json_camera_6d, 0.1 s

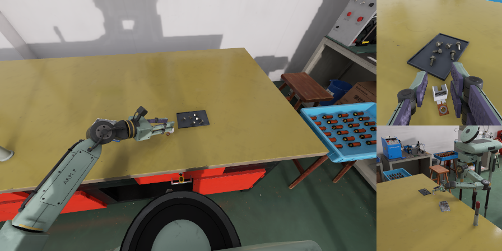R -91 -9 619, 70 -14 70, 62 60 -50, 31. Base. Camera 538, 0 -63 -77
{"arm": {"position": [-0.091, -0.009, 0.619], "rotation": [0.354, -0.787, -0.504, 0.621, 0.601, -0.503], "gripper": 0.031}, "base": [0.000, 0.000, 0.000]}

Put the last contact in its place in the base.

{"arm": {"position": [-0.091, -0.014, 0.619], "rotation": [0.530, -0.721, -0.447, 0.453, 0.686, -0.569], "gripper": 0.022}, "base": [0.000, 0.000, 0.000]}
